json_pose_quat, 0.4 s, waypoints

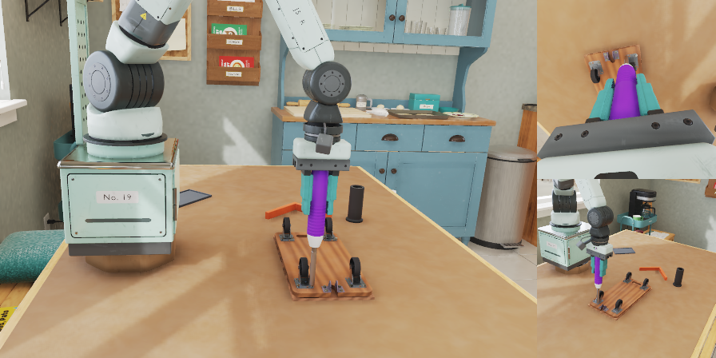R 360 -205 178, -1 -2 -100, -100 3 1, 32. Camera 144 -1026 453, 14 95 -26, 99 -14 4
{"arm": {"position": [0.360, -0.205, 0.178], "rotation": [0.008, 0.697, -0.717, 0.004], "gripper": 0.032}}

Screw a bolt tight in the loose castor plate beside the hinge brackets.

{"arm": {"position": [0.360, -0.203, 0.180], "rotation": [0.006, 0.697, -0.717, 0.004], "gripper": 0.000}}
